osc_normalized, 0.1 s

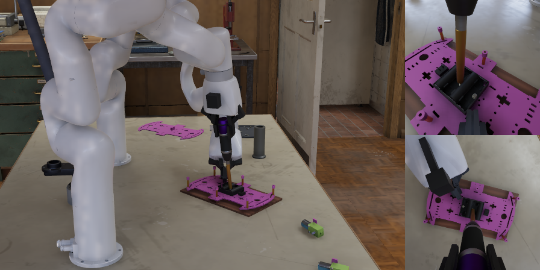R 399 -31 215, 11 10 -99, 84 -55 3, 31. L 413 62 43, -11 -76 -64, -99 15 0, 0. Camera 208 -1636 709, 8 95 -30, 100 -8 0

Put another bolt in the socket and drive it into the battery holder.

[0.000, 0.000, 0.000, 0.000, 0.000, 0.000, 0.58, 0.000, 0.000, 0.000, 0.000, 0.000, 0.000, 1.00]
